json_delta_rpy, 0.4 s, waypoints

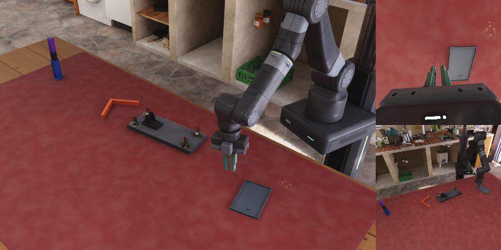R 566 85 83, -1 10 -99, -62 78 9, 12. Base. Camera 1177 883 971, -40 -71 -59, -87 49 0

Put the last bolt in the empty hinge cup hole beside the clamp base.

{"arm": {"position": {"x": 5.7, "y": 87.6, "z": -0.3}, "rotation": {"roll": -3.9, "pitch": -0.1, "yaw": -16.7}}, "base": {"forward": -0.1, "left": 0.2, "turn_left": 0.0}}
